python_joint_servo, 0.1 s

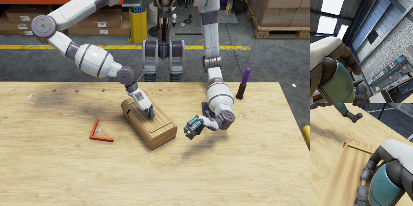R joints 76 57 -108 125 26 -39 73, 467 -92 112, -11 20 -97, 89 46 0, 3, tips 24 40 133, 27 72 136, 9 56 79. L joints 14 11 -1 86 120 -56 -99, 657 88 170, 53 -77 -34, -19 28 -94, 12, tips 24 -35 133, 26 -81 135, 8 -55 93. Torso joints 566. Base. Camera 1461 -71 1260, -68 1 -73, 0 100 1
right.servo_j([1.326, 0.993, -1.891, 2.180, 0.452, -0.675, 1.280])
right.gripper.move(0.003)
right.move_thumb(0.024, 0.040, 0.133)
right.move_index(0.027, 0.072, 0.136)
right.move_middle(0.009, 0.056, 0.079)
left.servo_j([0.237, 0.186, -0.016, 1.506, 2.087, -0.982, -1.724])
left.gripper.move(0.012)
left.move_thumb(0.024, -0.035, 0.133)
left.move_index(0.026, -0.081, 0.135)
left.move_middle(0.008, -0.055, 0.093)
torso.move(0.566)
base.move(0.000, 0.000, 0.000)

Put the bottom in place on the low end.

right.servo_j([1.323, 0.993, -1.891, 2.178, 0.449, -0.674, 1.281])
right.gripper.move(0.000)
right.move_thumb(0.025, 0.048, 0.130)
right.move_index(0.029, 0.064, 0.131)
right.move_middle(0.009, 0.055, 0.079)
left.move_index(0.025, -0.081, 0.135)
left.move_middle(0.008, -0.054, 0.093)
